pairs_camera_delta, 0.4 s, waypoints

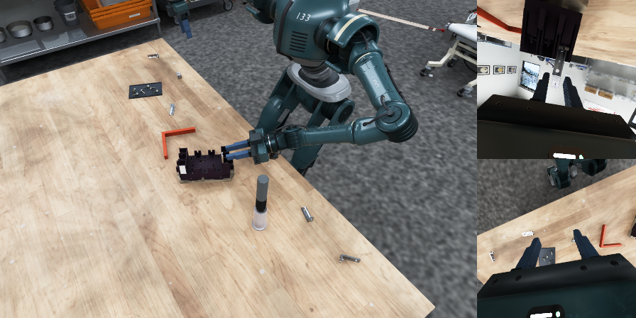R -208 -506 1289, 19 71 68, 40 57 -71, 64. L -28 -21 1047, -96 22 16, 6 74 -67, 28. Base. Camera 1654, 0 -67 -75

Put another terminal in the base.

R: position x=-30 y=+31 z=+27 rotation rx=-5.0 ry=+24.1 rz=+0.9 grip=-28 | L: position x=+32 y=-8 z=-37 | base forward=+0 left=+0 turn_left=+0.0
